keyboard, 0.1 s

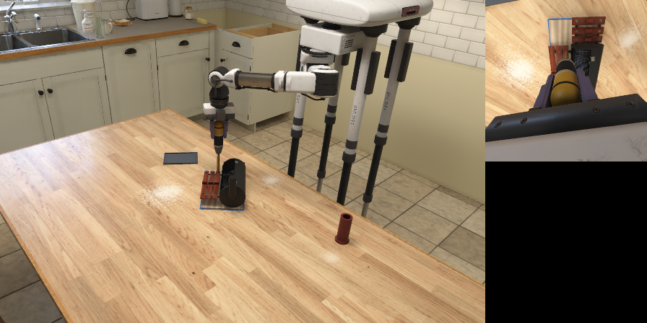R -66 678 1377, -1 100 0, 98 1 20, 36. Base. Camera 891, 2 50 87, 100 -4 0

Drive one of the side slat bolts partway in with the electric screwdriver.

> f1 x36
